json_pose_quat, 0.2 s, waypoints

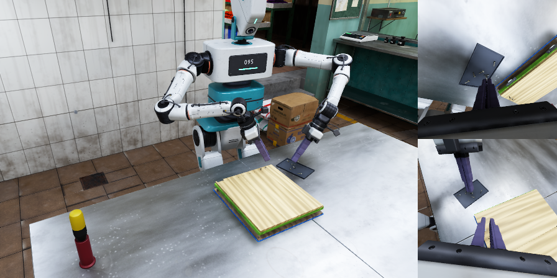R 477 -69 875, 21 46 -86, 89 -45 -2, 12. L 460 99 817, -6 -48 -87, 85 -49 21, 2. Base. Camera 1407 -735 1555, -81 35 -47, 39 92 2
{"right": {"position": [0.477, -0.069, 0.875], "rotation": [0.148, -0.822, -0.505, -0.217], "gripper": 0.012}, "left": {"position": [0.460, 0.099, 0.817], "rotation": [0.204, 0.850, 0.462, -0.145], "gripper": 0.002}, "base": [0.000, 0.000, 0.000]}

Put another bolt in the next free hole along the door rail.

{"right": {"position": [0.480, -0.064, 0.888], "rotation": [0.192, -0.746, -0.599, -0.218]}, "left": {"position": [0.463, 0.084, 0.821], "rotation": [0.247, 0.898, 0.342, -0.122], "gripper": 0.004}}
